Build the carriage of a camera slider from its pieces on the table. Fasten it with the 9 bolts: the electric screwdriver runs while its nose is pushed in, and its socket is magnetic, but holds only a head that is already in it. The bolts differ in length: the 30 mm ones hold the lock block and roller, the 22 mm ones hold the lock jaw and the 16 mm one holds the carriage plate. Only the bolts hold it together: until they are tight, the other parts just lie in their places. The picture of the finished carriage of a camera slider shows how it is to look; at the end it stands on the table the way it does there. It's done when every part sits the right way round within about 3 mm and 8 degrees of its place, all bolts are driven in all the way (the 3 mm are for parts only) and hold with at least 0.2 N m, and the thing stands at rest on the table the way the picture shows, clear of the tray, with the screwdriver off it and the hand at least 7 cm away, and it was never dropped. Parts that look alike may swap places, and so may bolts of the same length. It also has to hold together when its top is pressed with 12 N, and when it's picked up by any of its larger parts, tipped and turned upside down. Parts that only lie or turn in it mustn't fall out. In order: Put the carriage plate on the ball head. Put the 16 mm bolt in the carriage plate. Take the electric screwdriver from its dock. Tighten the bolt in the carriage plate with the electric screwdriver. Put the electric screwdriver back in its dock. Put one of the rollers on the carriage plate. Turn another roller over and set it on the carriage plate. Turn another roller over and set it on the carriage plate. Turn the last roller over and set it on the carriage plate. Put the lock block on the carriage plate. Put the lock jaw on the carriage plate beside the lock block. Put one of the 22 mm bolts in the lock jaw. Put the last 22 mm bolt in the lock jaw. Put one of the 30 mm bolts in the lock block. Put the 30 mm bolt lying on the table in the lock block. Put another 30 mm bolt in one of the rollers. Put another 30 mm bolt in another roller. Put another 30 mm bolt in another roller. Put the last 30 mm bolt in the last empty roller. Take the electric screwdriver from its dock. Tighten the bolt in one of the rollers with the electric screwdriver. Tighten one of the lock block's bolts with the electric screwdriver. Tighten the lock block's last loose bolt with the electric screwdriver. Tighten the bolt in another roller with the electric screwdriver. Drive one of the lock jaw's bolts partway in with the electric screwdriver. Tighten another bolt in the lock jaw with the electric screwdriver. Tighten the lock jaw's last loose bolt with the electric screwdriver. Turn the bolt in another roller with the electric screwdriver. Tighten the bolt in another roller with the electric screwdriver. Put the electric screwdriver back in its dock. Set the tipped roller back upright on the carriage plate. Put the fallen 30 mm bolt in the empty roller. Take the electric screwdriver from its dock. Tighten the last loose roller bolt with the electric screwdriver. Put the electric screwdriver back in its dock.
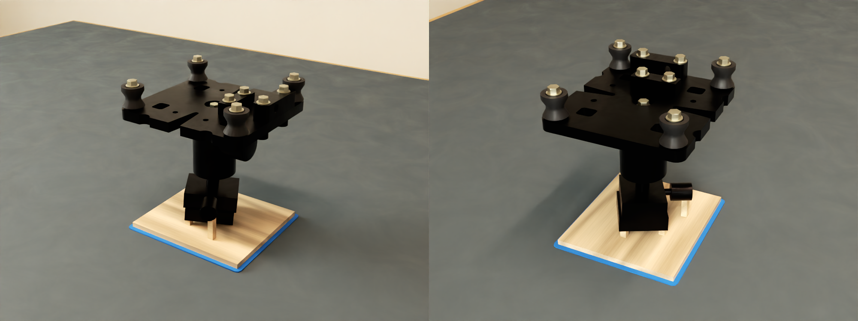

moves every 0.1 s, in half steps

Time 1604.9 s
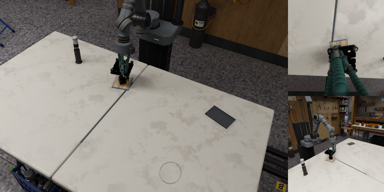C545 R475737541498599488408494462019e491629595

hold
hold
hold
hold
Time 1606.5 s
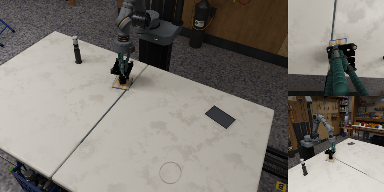C545 R475736543498599488408494462019e491628597

hold
R498498503
R498498506
R498498506
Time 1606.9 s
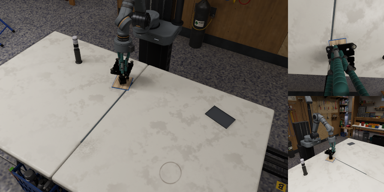C545 R475736543498599488408494462019e491628598

R500500500
hold
hold
hold
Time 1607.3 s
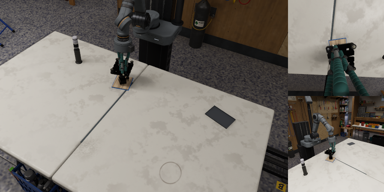C545 R475736543498599488408494462019e491628597

R500500500
hold
hold
hold
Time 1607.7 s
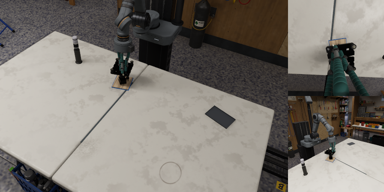C545 R475736543498599488408494462019e491628597

hold
hold
hold
hold
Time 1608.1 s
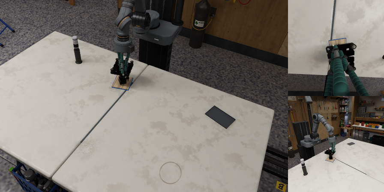C545 R475736543498599488408494462019e491628597

hold
hold
hold
hold
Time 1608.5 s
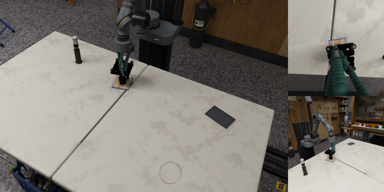C545 R475736543498599488408494462019e491628597

hold
hold
hold
hold
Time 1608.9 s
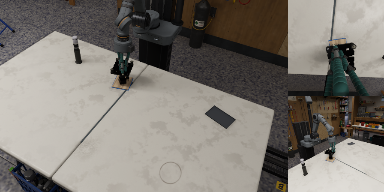C545 R475736543498599488408494462019e491628597

hold
hold
hold
hold
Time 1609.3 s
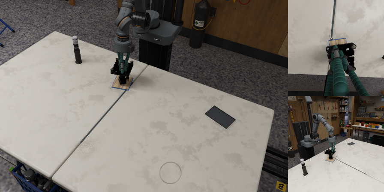C545 R475736543498599488408494462019e491628597

hold
hold
hold
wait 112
R500492500
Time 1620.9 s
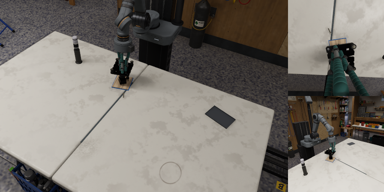C545 R475736543498599488408494462019e491628597

R502474501
R502468501500508507500
R501478498499520516500
R505492496501528524500
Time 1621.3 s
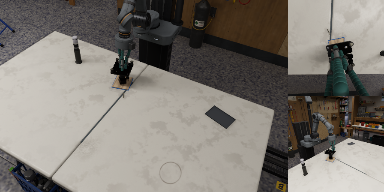C545 R475731543493599488406489468019e495627600

R505500496501532529500
R505502496501534532500
R507502497499536532500
R505500496498536534500
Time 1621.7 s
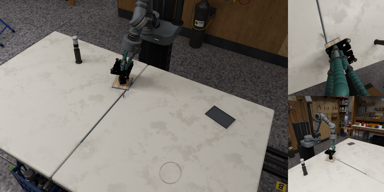C545 R476731542470595493405469492019e506627596

R507500497494536536500
R506500494492538540500
R508500495488540542500
R508500495485540547500
